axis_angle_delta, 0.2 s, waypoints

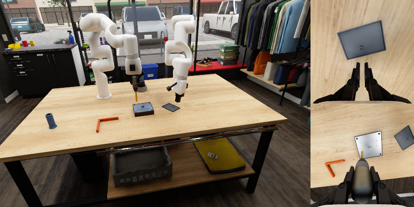R 394 -70 236, 1 0 -100, 17 99 0, 36. L 376 235 60, 5 -16 -99, -96 -29 0, 10. Camera 1522 -112 629, -88 14 -45, 17 98 -4

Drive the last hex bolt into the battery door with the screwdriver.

right position: 0.0 0.0 0.0; rotation: -0.68 0.72 0.13 0.3; gripper: 0.0
left position: 0.2 -1.6 1.0; rotation: 0.89 0.20 -0.40 10.7
